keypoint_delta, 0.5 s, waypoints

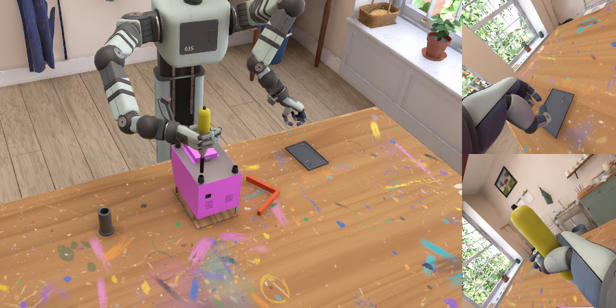R 24 854 1152, 93 -5 35, 35 0 -94, 0, tips 11 47 97, 17 37 102, 4 32 100, -10 36 101. L 301 1073 1500, 8 97 -24, -100 7 -5, 4, tips 15 -27 90, 15 -51 91, 6 -37 62, -8 -34 55. Base. Camera 1218, 4 63 78, 100 -7 0

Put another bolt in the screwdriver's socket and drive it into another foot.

R500499500499500505502500496t505516490i498487493m500499499r500498499 L557603546510507560500507570t499499500i500500500m500500500r500500500 B500500500
